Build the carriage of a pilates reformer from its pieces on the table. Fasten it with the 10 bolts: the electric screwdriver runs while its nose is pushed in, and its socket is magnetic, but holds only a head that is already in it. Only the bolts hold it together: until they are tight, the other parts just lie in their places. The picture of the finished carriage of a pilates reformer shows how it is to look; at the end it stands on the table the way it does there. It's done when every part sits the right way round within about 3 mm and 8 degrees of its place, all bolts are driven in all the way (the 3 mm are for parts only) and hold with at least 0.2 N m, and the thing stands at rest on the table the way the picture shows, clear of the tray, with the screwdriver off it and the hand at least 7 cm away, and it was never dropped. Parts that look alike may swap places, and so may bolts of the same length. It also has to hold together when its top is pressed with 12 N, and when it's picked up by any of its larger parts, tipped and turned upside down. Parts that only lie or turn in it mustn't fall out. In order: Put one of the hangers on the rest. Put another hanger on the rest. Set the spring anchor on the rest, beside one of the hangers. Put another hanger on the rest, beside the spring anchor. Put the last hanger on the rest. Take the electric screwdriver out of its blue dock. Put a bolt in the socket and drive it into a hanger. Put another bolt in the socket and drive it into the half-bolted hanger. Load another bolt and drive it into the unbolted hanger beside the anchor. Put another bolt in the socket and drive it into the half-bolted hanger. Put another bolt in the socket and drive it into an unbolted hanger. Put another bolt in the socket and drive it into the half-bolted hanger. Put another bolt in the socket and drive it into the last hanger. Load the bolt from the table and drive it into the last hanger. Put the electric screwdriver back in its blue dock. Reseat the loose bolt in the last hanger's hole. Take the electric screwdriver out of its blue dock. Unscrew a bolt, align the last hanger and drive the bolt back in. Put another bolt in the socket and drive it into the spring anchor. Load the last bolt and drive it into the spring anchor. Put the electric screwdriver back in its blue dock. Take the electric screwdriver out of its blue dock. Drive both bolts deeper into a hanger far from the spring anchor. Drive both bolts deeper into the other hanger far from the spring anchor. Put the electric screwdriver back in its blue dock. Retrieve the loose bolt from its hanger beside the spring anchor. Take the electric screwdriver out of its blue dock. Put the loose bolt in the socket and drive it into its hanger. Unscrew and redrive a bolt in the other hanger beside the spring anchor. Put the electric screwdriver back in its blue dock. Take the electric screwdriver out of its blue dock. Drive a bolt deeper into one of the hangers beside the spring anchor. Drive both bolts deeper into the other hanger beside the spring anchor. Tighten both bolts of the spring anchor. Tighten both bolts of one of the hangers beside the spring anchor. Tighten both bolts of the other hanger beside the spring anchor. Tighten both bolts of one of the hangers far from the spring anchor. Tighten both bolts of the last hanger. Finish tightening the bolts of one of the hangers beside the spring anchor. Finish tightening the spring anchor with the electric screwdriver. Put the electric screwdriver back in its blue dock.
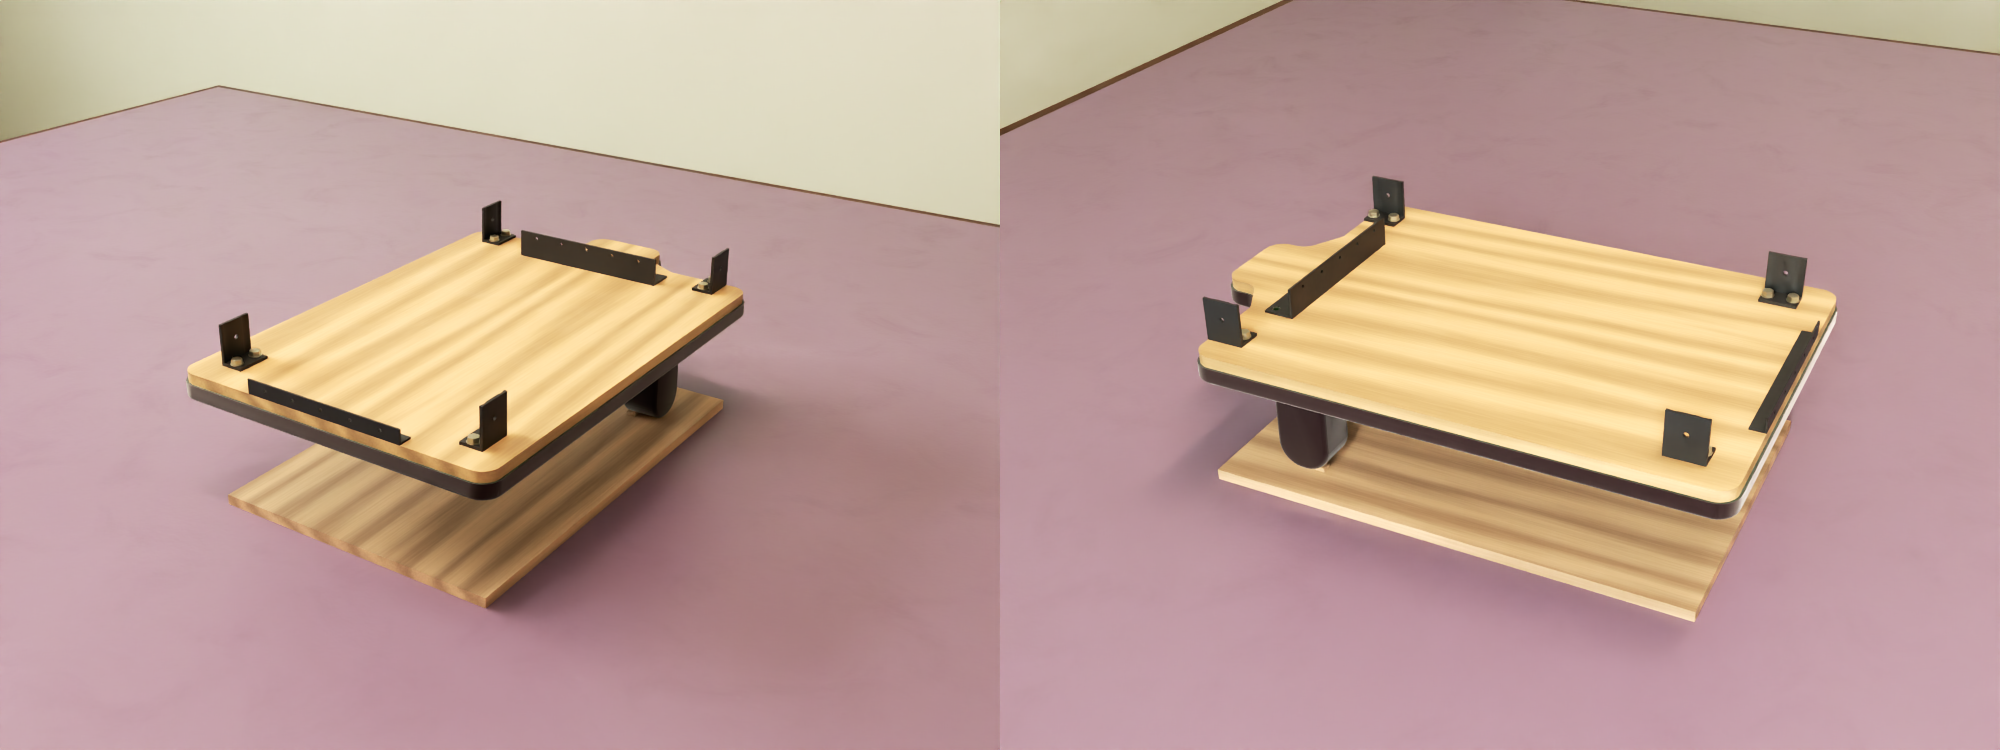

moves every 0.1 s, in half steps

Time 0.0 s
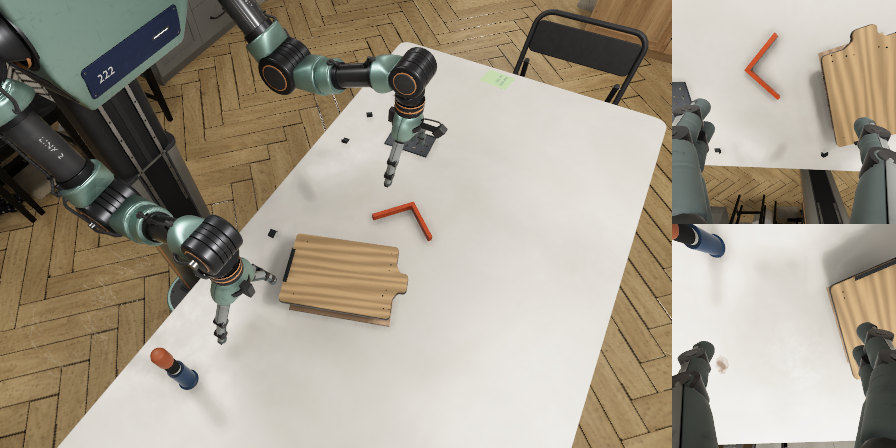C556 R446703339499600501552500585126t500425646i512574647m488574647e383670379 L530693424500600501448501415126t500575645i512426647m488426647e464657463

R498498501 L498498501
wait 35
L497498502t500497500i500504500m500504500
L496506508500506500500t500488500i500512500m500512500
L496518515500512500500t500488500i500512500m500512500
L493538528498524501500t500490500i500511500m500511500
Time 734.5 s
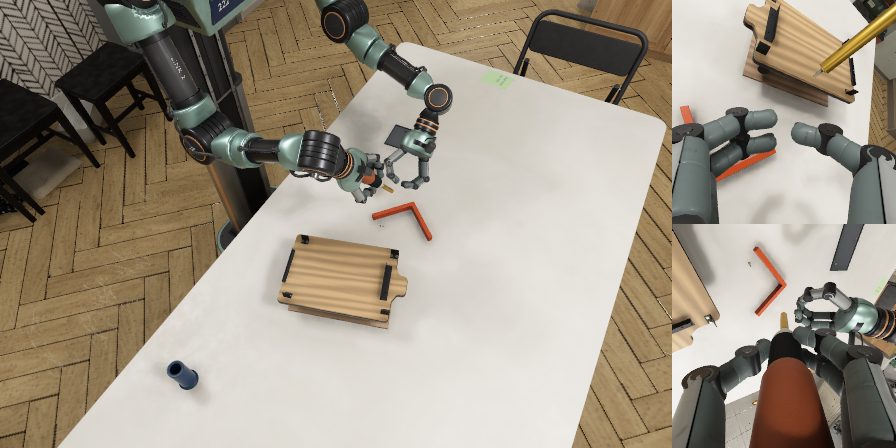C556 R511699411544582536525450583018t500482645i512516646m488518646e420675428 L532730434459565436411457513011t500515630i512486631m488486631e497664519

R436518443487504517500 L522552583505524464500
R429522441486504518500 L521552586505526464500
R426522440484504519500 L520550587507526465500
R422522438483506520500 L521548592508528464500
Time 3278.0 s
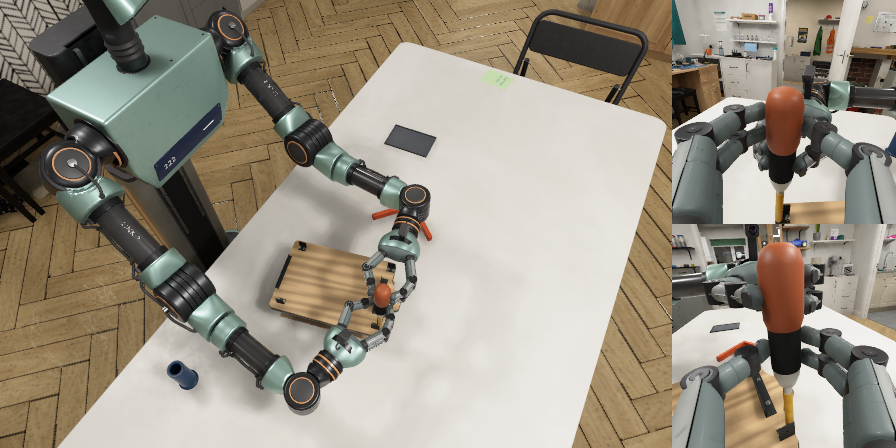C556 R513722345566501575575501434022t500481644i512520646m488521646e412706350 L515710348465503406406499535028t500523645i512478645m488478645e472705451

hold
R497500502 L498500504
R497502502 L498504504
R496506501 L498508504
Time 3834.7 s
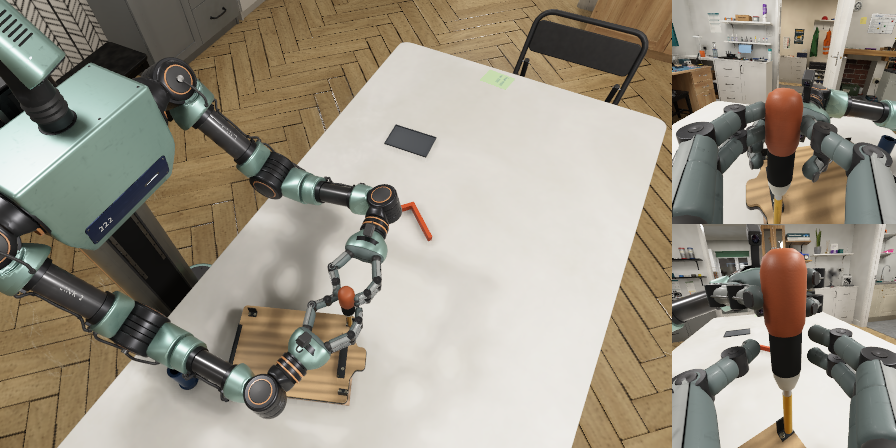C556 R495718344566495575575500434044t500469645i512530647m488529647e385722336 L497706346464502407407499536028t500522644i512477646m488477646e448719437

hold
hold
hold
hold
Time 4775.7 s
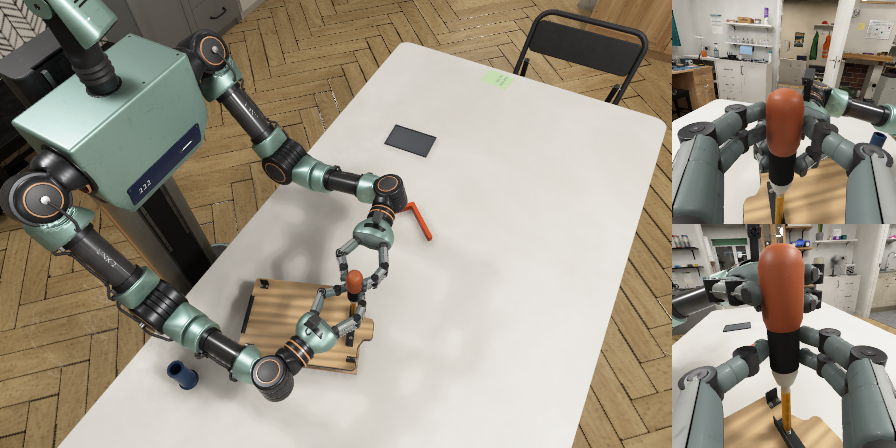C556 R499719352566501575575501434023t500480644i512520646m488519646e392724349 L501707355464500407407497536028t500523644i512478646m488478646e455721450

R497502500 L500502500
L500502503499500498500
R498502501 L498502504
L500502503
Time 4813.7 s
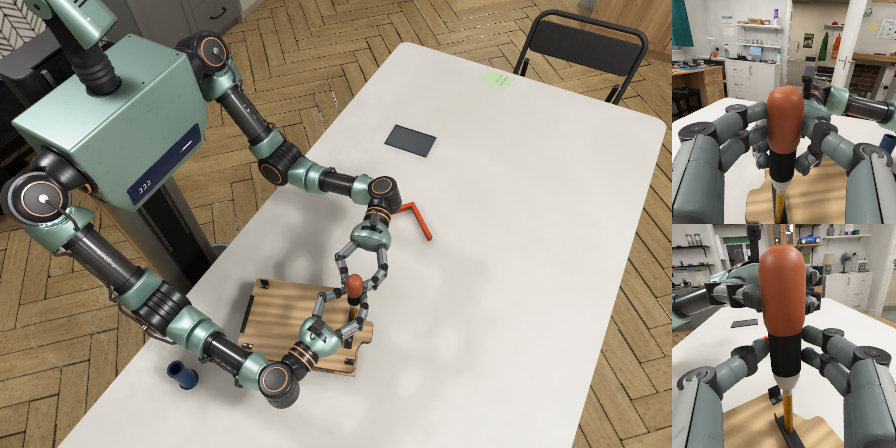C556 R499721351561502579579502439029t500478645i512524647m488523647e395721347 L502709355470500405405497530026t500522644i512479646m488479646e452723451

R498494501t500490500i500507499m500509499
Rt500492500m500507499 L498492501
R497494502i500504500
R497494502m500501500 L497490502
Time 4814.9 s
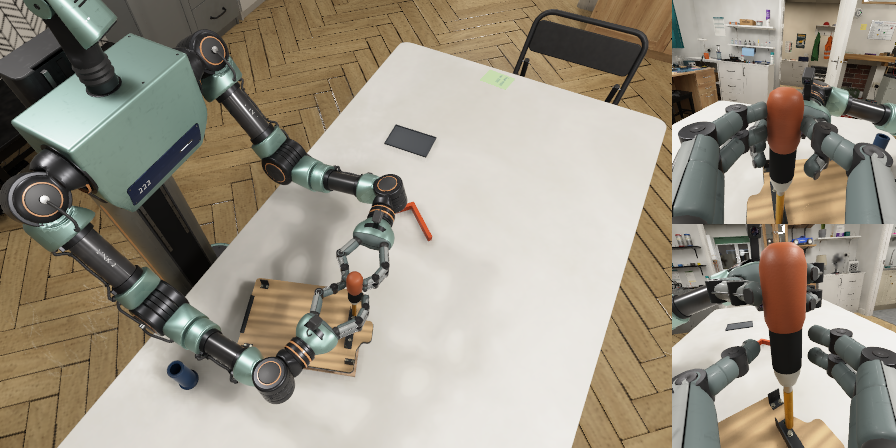C556 R499718352566502575575502434044t500469645i512530647m488530647e393723348 L502706355465500407407498535026t500522644i512479646m488479646e455721450

R498496501 L498498501
hold
hold
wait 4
L498496501500502500500
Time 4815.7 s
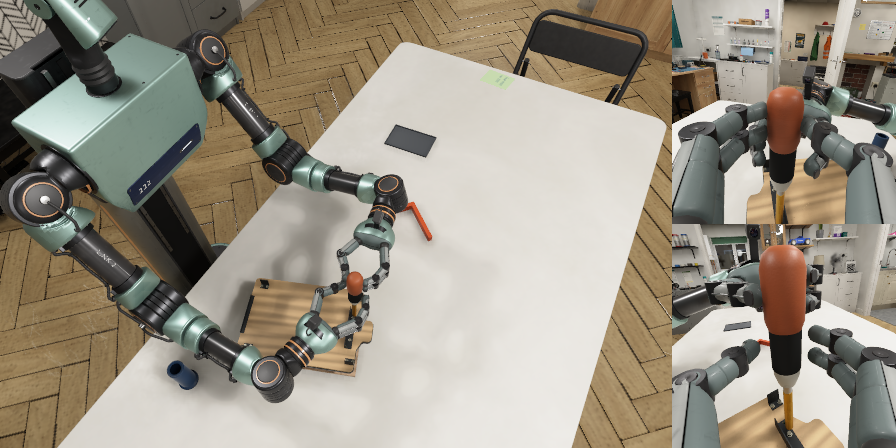C556 R499718351566502575575502434044t500469645i512530647m488530647e392723349 L502707355464500407407498536026t500522644i512479646m488479646e455721450

hold
L498496501500500500500
hold
hold
hold
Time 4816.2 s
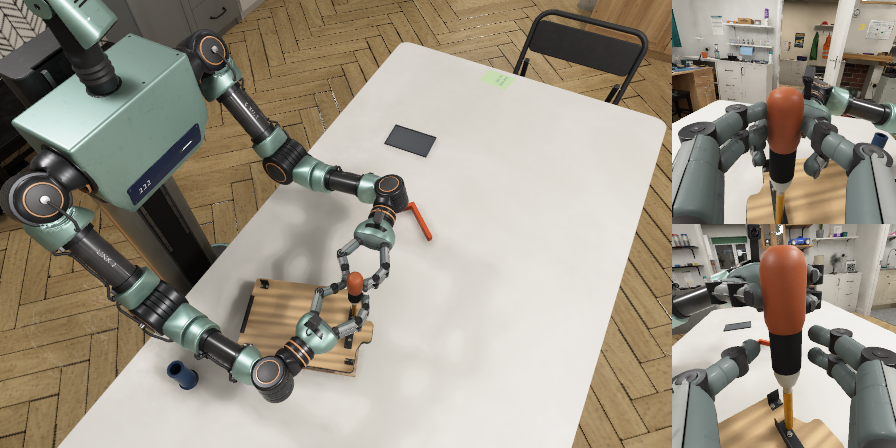C556 R499718351566502575575502434044t500469645i512530647m488530647e392723349 L502707354464500407407497536026t500522644i512479646m488479646e456720450

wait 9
R497498500 Li500526489
hold
R496500498502502499500t500504501i500495500m500495500
L497498500
R497502500t500504500i500495500m500495500 L497500500
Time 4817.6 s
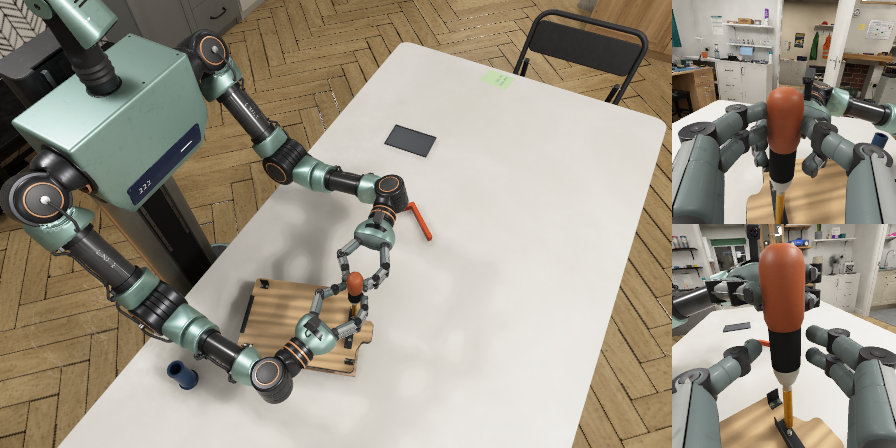C556 R499719351567502574574502433038t500472646i512527647m488527647e392724349 L502707354464500407407497536026t500522644i512479646m488479646e456720450

Rt500506500i500495500m500495500
Rt500506500i500495500m500495500
Rt500505500i500495500m500495500
Rt500505500i500499500m500495500
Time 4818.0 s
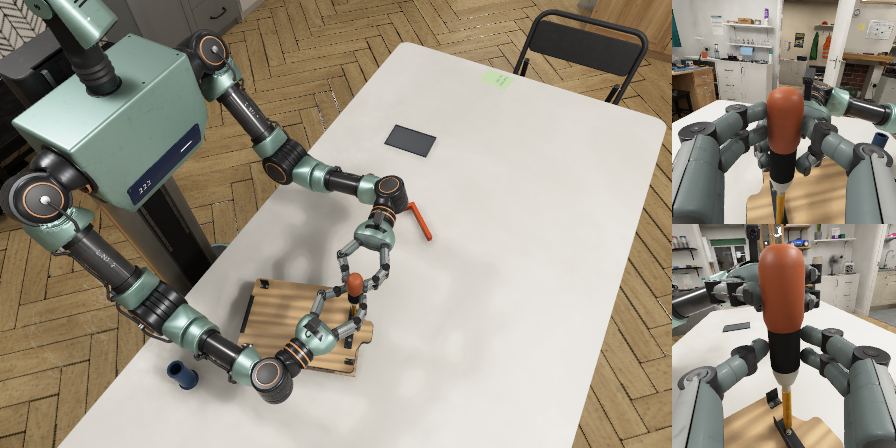C556 R499719351567502574574502433028t500478646i512522647m488522647e392723349 L502707354464500407407497536026t500522644i512479646m488479646e456720450

Rt500502499i500498499m500498499
Rt500515494i500488496m500489496
Rt500527487i500478492m500479492
Rt500533482i500473489m500473489
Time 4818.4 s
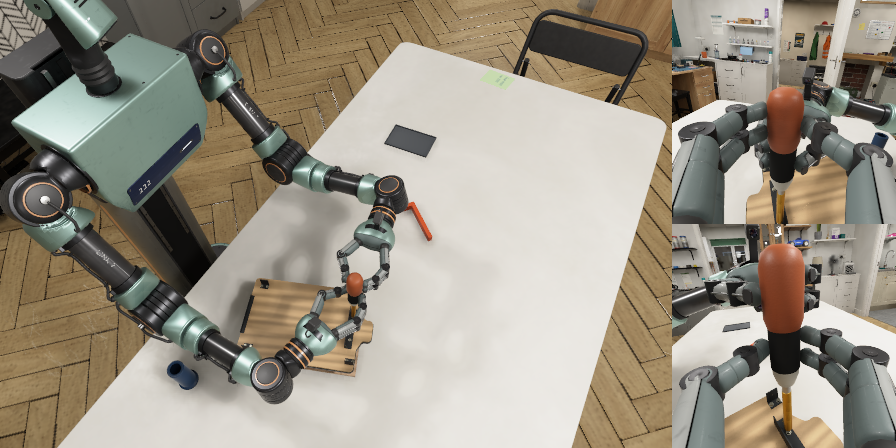C556 R499719351567502574574502433024t500480645i512521646m488521646e392723349 L502707354464500407407497536026t500522644i512479646m488479646e456720450

Rm500474489
Ri500473489m500474489
hold
hold
hold
hold
hold
hold
hold
hold
Ri500473488
hold
hold
hold
hold
hold
hold
hold
hold
Lt500469485
hold
hold
hold
hold
hold
Rm500473488
hold
hold
hold
hold
hold
Rt500531483
Rt500531484
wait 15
R496498501
R496500501 L496498501
R496502501 L496500501
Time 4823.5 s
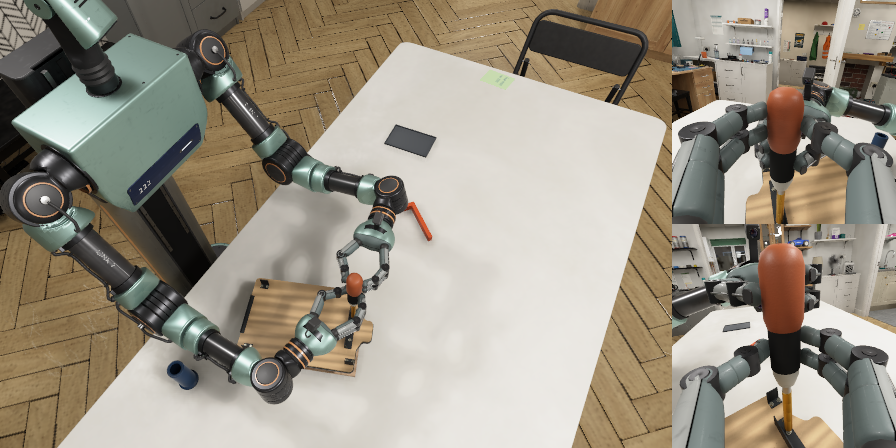C556 R499719351567502574574502433023t500481645i512520646m488520646e392723349 L502707354464500407407497536026t500522644i512479646m488479646e456721450

L497502502
R497502500
R497502500 L500502503
R497502500 L498502501
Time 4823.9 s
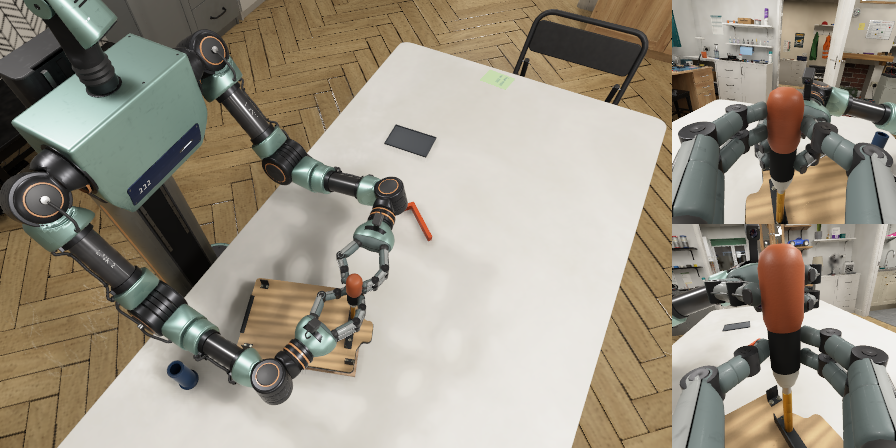C556 R498720351567502574574502433023t500481645i512520646m488520646e392723348 L502708354464500407407497536026t500522644i512479646m488479646e455721450

R496502501 L498500501
R497502502 L498500501
R498502501 L498500501
R498502501 L500502503
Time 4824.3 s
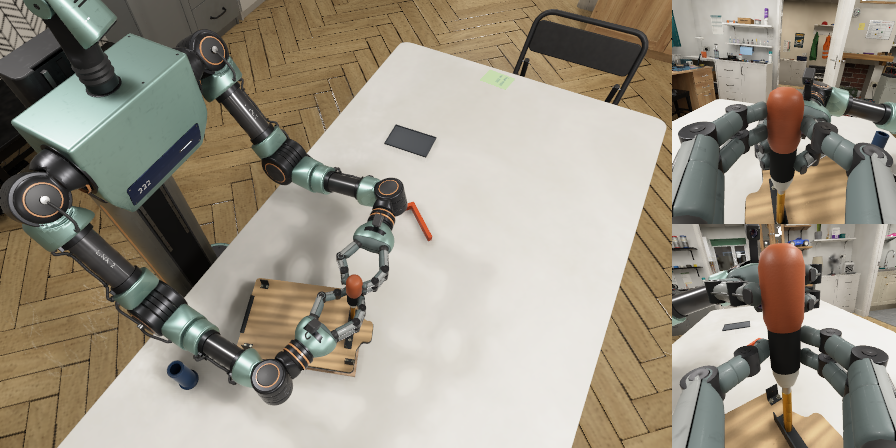C556 R498721351567501575574502433023t500481645i512520646m488520646e392723348 L502709354464500407407497536026t500522644i512479646m488479646e455721450

R498506501 L500506503
R498510501 L498510501
R498512501 L498512501
R497512500 L498510501
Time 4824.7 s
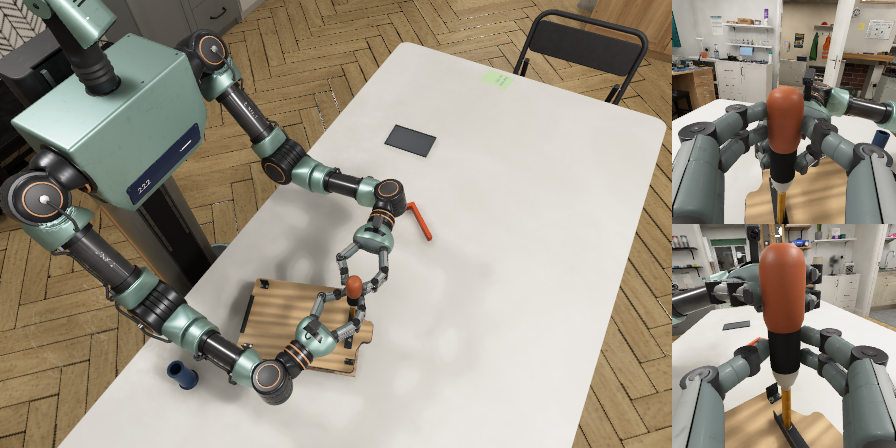C556 R498722351567501575575502433023t500481645i512520646m488520646e392723349 L501710354464499407407498536026t500523644i512479646m488479646e455721450

R497508500 Lm500525490
R497504500 L501504502
R497500500t500530484 L500500500
R498496501 L498496501m500524490
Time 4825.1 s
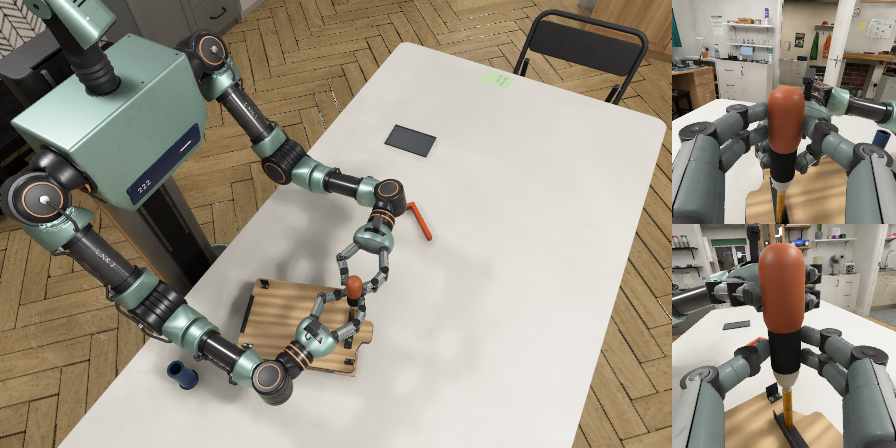C556 R498722351567501575575502433023t500481644i512521646m488520646e392723349 L502710354464500407407498536026t500523645i512480646m488480646e455721450

R498496501 L498494501t500468484
hold
hold
L497496502
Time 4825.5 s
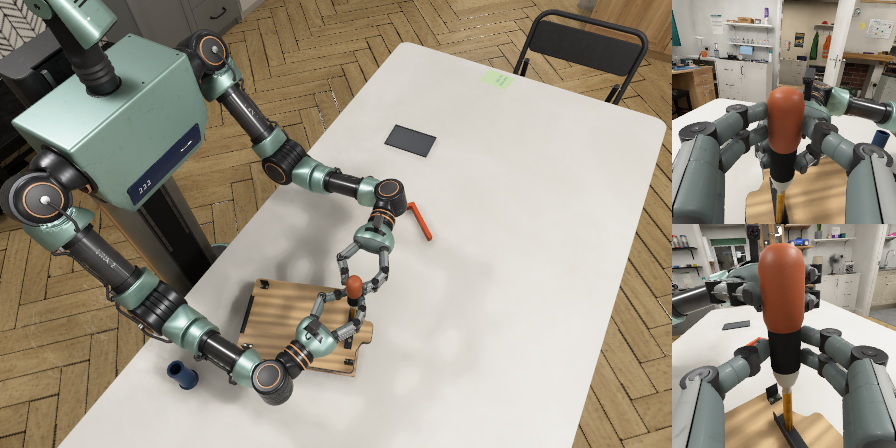C556 R498722351567501575575502433023t500481644i512521646m488520646e392724349 L502710354464500407407497536026t500523645i512479646m488480646e455721450

Rt500530485
R498498501
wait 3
Lt500473488i500522492m500521492
Lt500488496i500509497m500509497
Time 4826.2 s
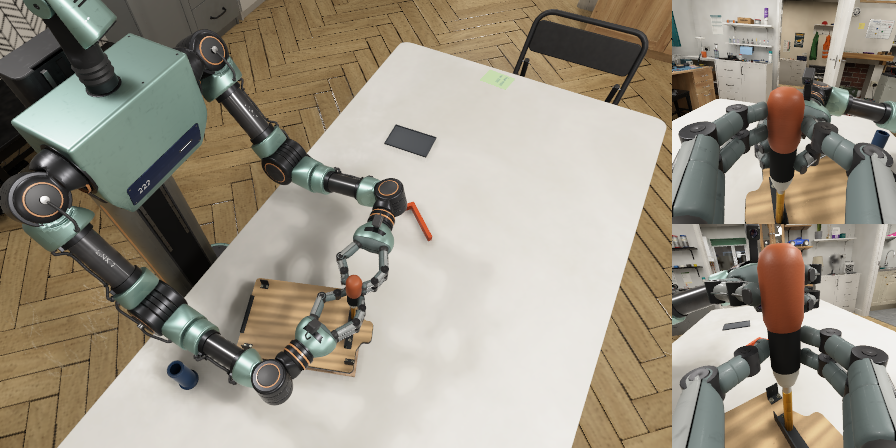C556 R498722351567501575575502433023t500481645i512520646m488520646e392724349 L501709354464500407407498536026t500523644i512479646m488479646e455721450

Lt500501500i500499500m500499500
Lt500502500i500498500m500498500
Lt500503500i500498500m500498500
Lt500503500i500497500m500497500
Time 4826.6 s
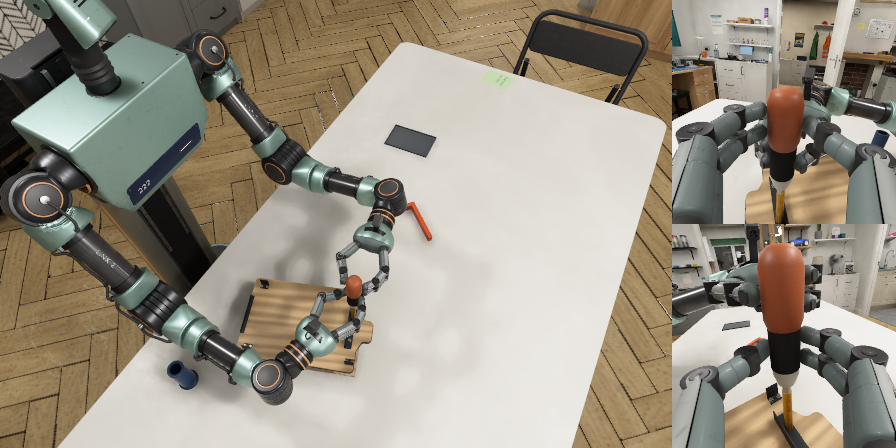C556 R498722351567501574574502433023t500481645i512520646m488520646e392724349 L502710354464500407407497536032t500525645i512477647m488477646e455721450

Lt500507500i500493500m500493500
hold
R498500501 Lt500504501i500495500m500495500
hold
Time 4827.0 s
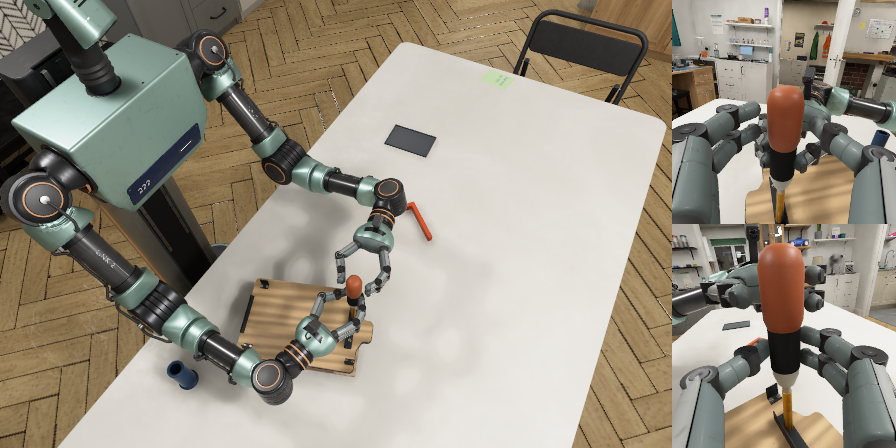C556 R498722351567501574574502433023t500481645i512520646m488520646e392724349 L502710354464500407407497536045t500532645i512470647m488470646e455721450

hold
L497498500
L496498498
L494496495
L492496496
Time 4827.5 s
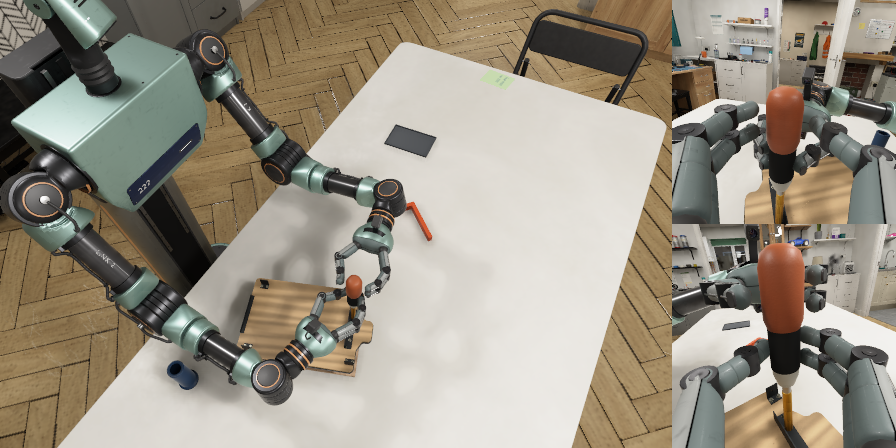C556 R498722351567501574574502433023t500481645i512520646m488520646e392724349 L501709354464500407407497536046t500532646i512469647m488470646e455721449

hold
hold
Lt500497500i500503500m500502500
Lt500495500i500505500m500505500
Lt500495500i500505500
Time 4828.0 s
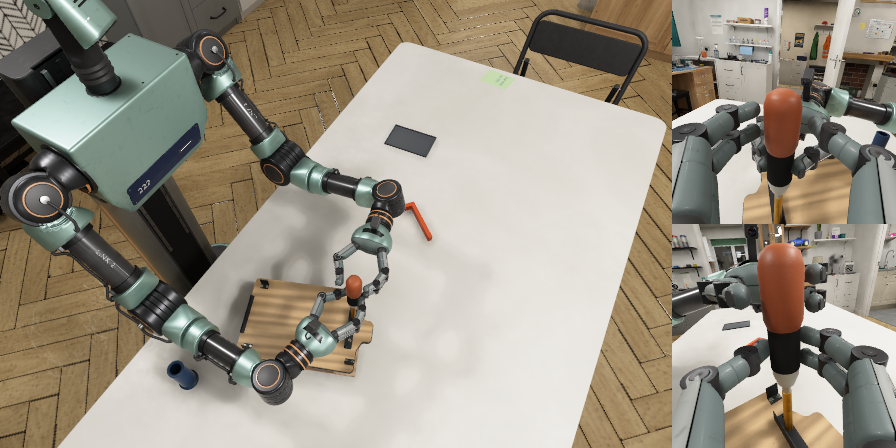C556 R498722351567501574574502433023t500481645i512520646m488520646e392724349 L500709353464500407407497536042t500530646i512472647m488471646e454721449

Lt500495500i500505500m500505500
Lt500495500i500505500m500505500
Lt500495500i500502500m500505500
Lt500495500i500499500m500499500
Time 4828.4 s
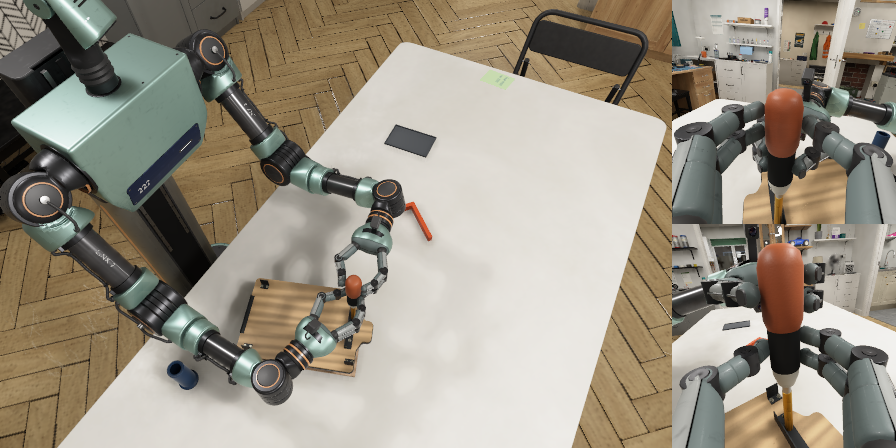C556 R498722351567501575575502433023t500480645i512520646m488520646e392724349 L501709353464500407407497536032t500525646i512475647m488475647e454721449

Lt500490497i500508498m500507498
Lt500478491i500519494m500518494
Lt500468483i500529489m500528489
Lt500468483i500528489
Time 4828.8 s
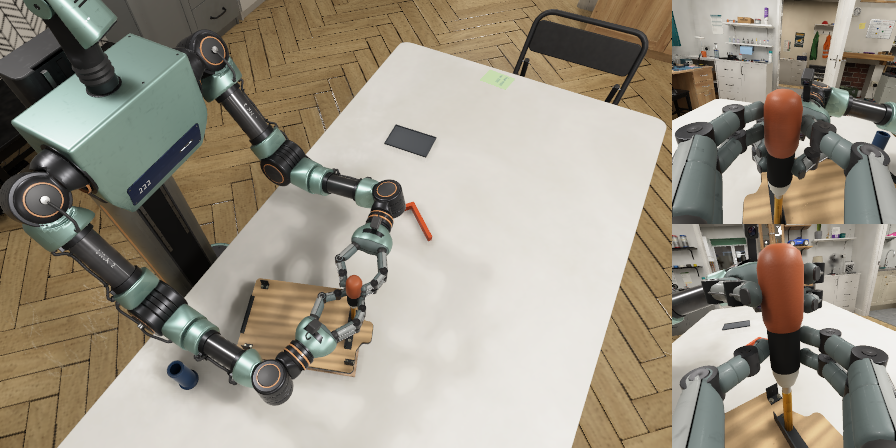C556 R499722351567502574574502433023t500480645i512520646m488520646e392724349 L501710353464500407407497536028t500522645i512476647m488476646e454721449

Lt500468483i500529489m500528489
Li500529488
hold
L498498501
hold
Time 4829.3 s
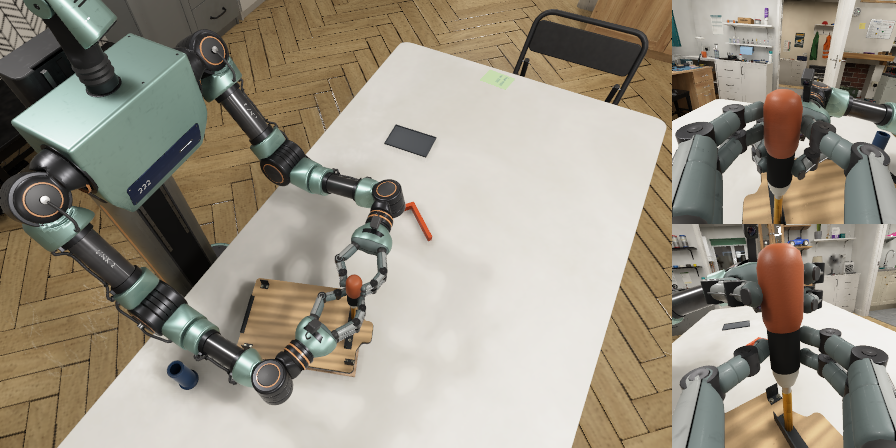C556 R499722351567501574574502433023t500480645i512520646m488520646e392724349 L500709353464500407407497536028t500521645i512476646m488476646e454721449

R497500500500498500500t500525488i500478491m500478491
R498498501500492500500t500510497i500491498m500491498 L498498501500494500500
R498498501500488500500t500499500i500501500m500501500 L497498502500488500500
R498496501500490500500t500498500i500502500m500502500 L497498502500490500500
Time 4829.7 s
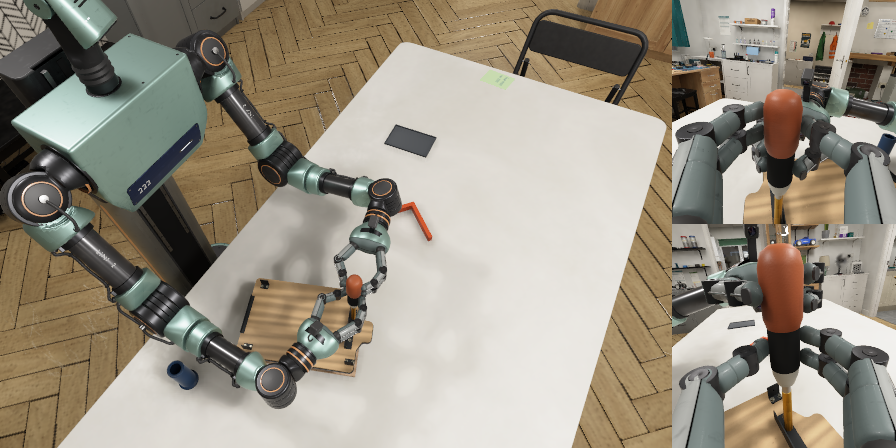C556 R499722351563501578578502437026t500478645i512522646m488521646e394722347 L500709353469500405405497531028t500521645i512476646m488476646e452723450

Rt500497500i500503500m500503500
Rt500497500i500503500m500503500 L497496500
R497494502t500492500i500508500m500508500 L497494500
Ri500506500m500506500
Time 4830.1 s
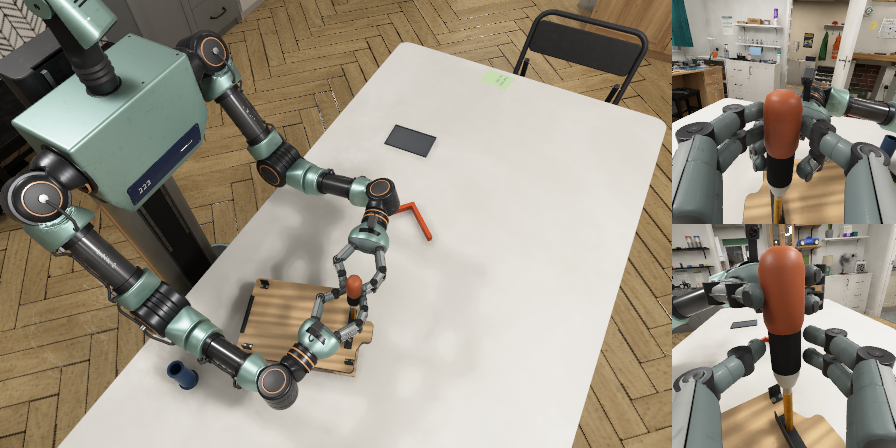C556 R498721351562501579579502438037t500473645i512527646m488527646e395721347 L500709353470500405405497530028t500521645i512476646m488476646e451723450

R498494501 L498494501
R498494501m500502500 L498492501
Rt500499500i500501500
R497494502 L497490502
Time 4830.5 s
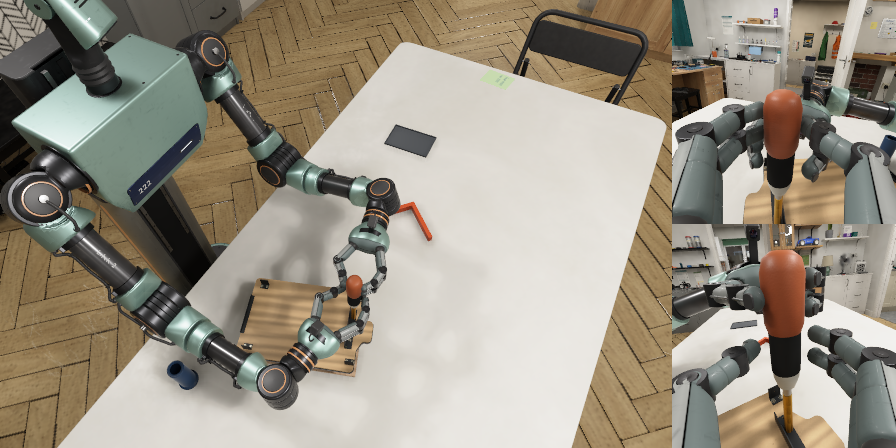C556 R499721351562501579579502438043t500469645i512530646m488530646e395721347 L501709353470500405405497530028t500521645i512476646m488476646e451723450

R497492502 L497488502
R497492502500502500500 L497488502499502498500
R497492502500506500500 L500490503499506498500
R497492502500508500500 L501490502500508500500
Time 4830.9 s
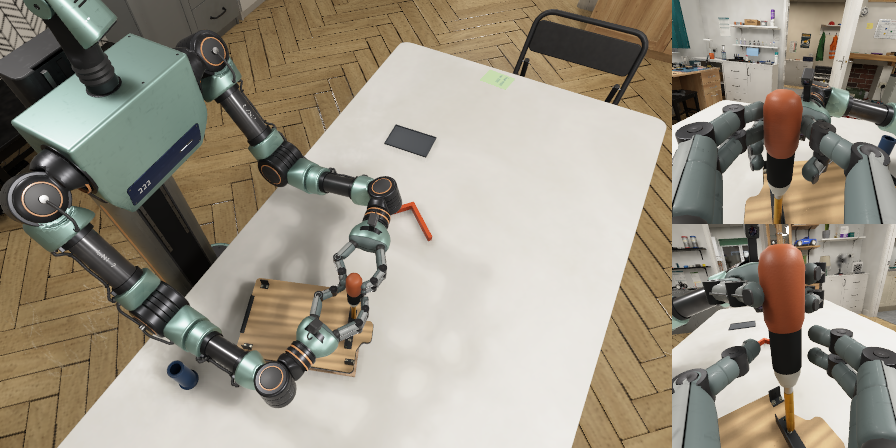C556 R498719351564502577577502436044t500469645i512530646m488530646e394722347 L501707353467500406406498533028t500521645i512476646m488476646e452722450

R498492501500508500500 L501492502500508500500
R498492501500506500500 L498494501t500469484
hold
hold
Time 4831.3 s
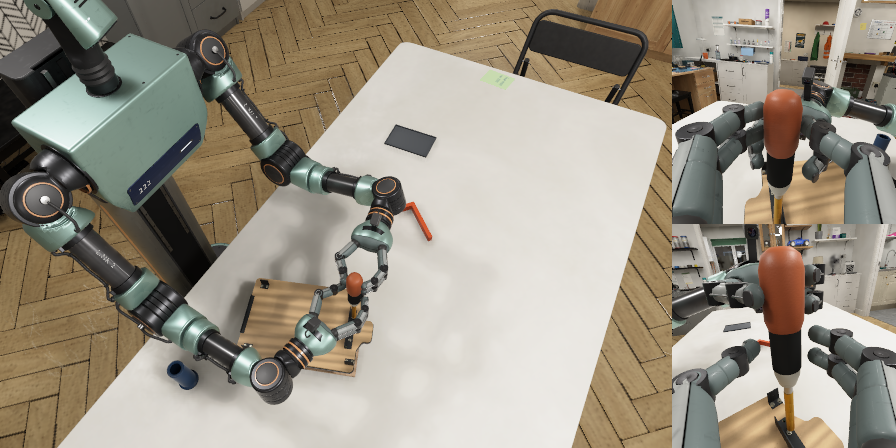C556 R498719351566502575575502434044t500469645i512530646m488530646e392723348 L501707353465500406406498535028t500521645i512476646m488476646e454721449

hold
hold
hold
hold
hold
hold
hold
hold
hold
hold
hold
hold
hold
hold
hold
hold
hold
hold
Lm500529488
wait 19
Lt500469485
hold
hold
hold
hold
hold
hold
hold
hold
hold
hold
hold
hold
hold
R497498500 L497496500
R495498494 L495496494
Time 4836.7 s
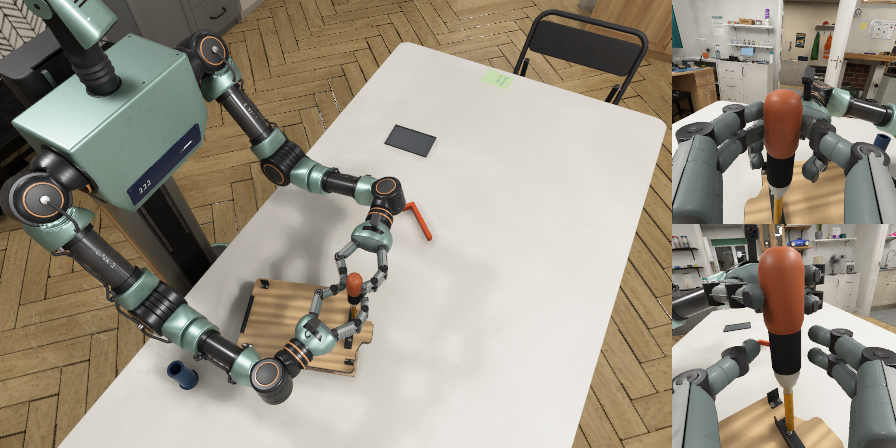C556 R498719350566502575575502434044t500469645i512530646m488530646e392723348 L501707353465500406406498535028t500521645i512476646m488476646e454721449

R495498486 L495496486
R493498478 L495498476
R493498470500498500500 L495498469
R493500468 L493498468
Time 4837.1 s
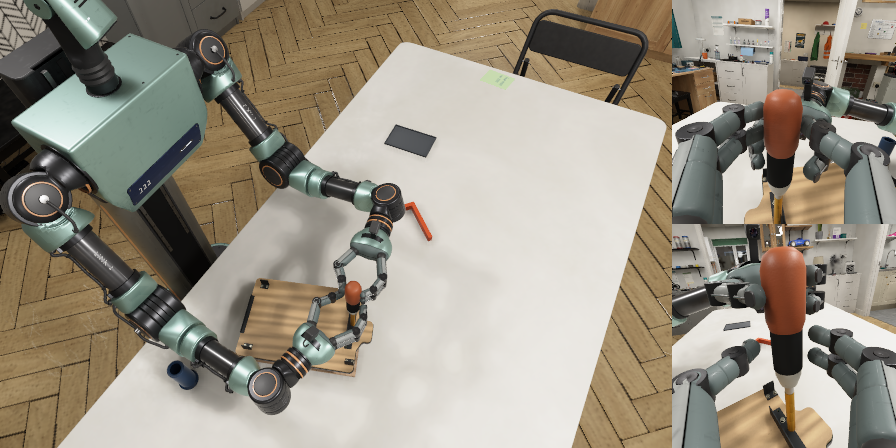C556 R497719345566502575575502434044t500469645i512530646m488530646e392722345 L500707347465500406407498535028t500521645i512476646m488476646e454719446

R495500466 L493498468
R493500468 L492498469
R493498470t500505500i500495500m500495500 L491496472
R493496478 L493496478
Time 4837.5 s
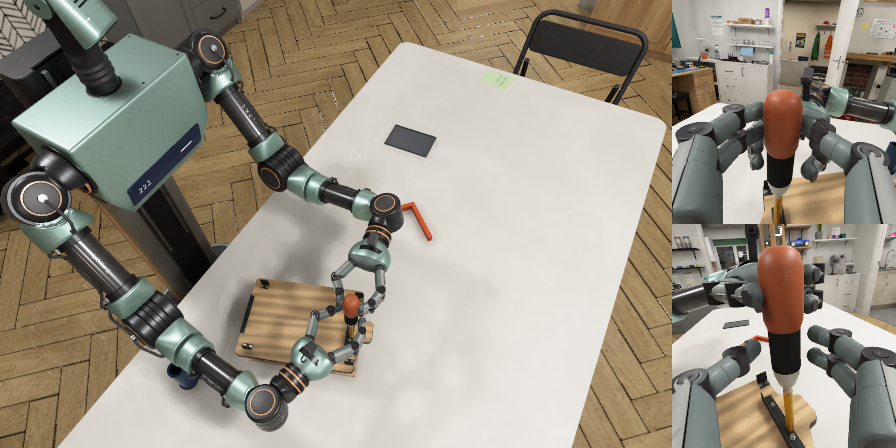C556 R497719338566502575575502434040t500471645i512528646m488528646e393719340 L499707341465500407407498535028t500521645i512476646m488476646e454717441

R495496486 L497496485
R497496492t500505500i500495500m500496500 L498496494
Rt500505500i500495500m500496500
Ri500495500m500496500
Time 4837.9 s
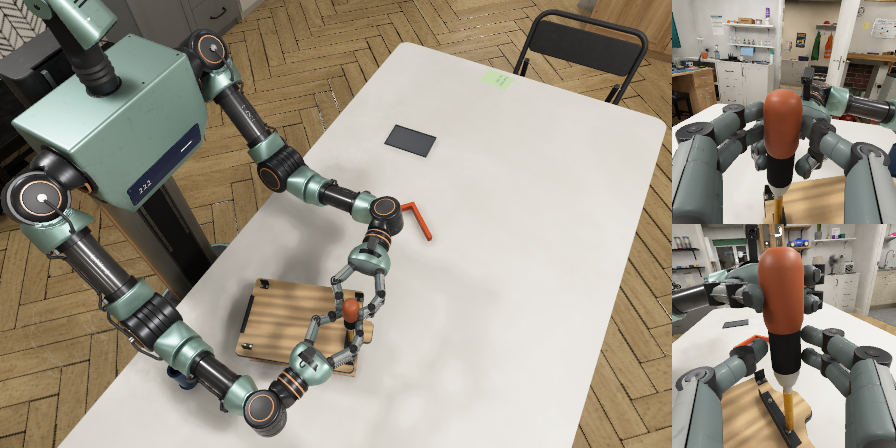C556 R496719337566502575575502434029t500477645i512523647m488523646e393718338 L499707339465500406406498535028t500521645i512476646m488476646e454716440

Rt500505500i500499500m500496500
Rt500505500i500501500m500499500
Rt500508497i500493498m500494498 Li500530487
Rt500520491i500482494m500483494 Lt500470485
Rt500530483i500472489m500474489
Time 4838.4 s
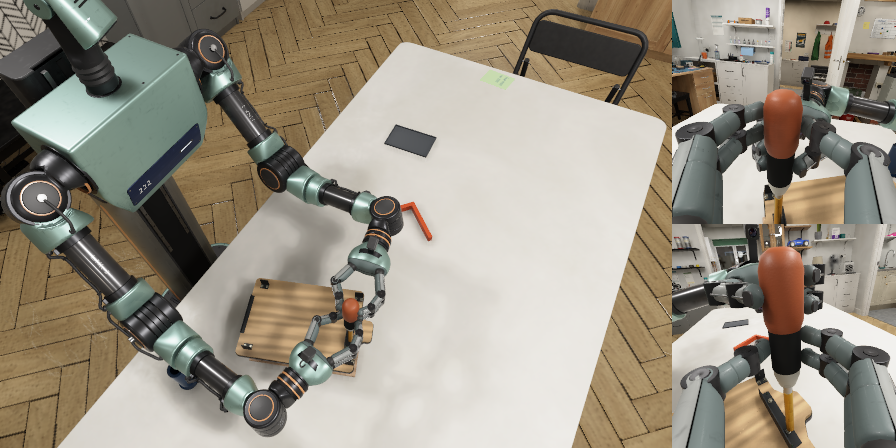C556 R496719337566502575575502434024t500481645i512521646m488521646e393718339 L499707339465500406406498535028t500521645i512477646m488476646e454716440

Rt500531483i500473488m500474489
Ri500472488m500473489
Li500529488
hold
hold
hold
hold
hold
hold
hold
hold
hold
hold
hold
hold
hold
hold
hold
hold
hold
hold
hold
hold
hold
hold
Li500529487
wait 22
R497498502t500530484
R496498505 L496498505
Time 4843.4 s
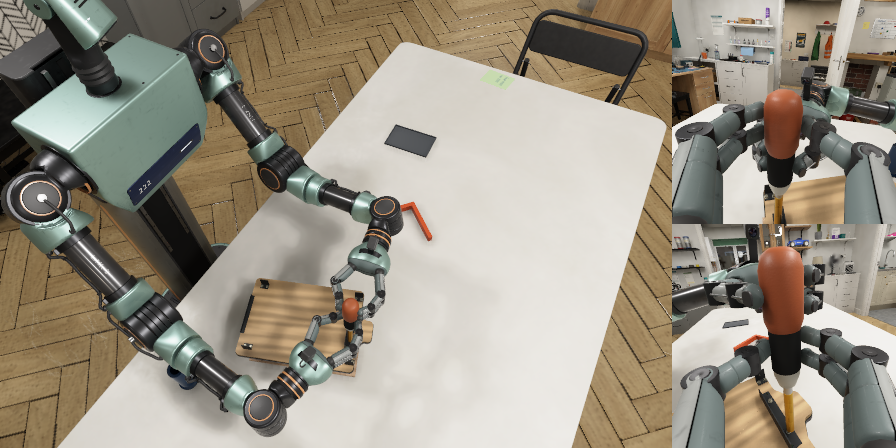C556 R496719337566502575575502434023t500481644i512521646m488521646e393718339 L499707339465500406406498535028t500521645i512477646m488477646e454716440

R496500505 L498498507
R496500505 L498498507i500529488
R498500504
L500498503
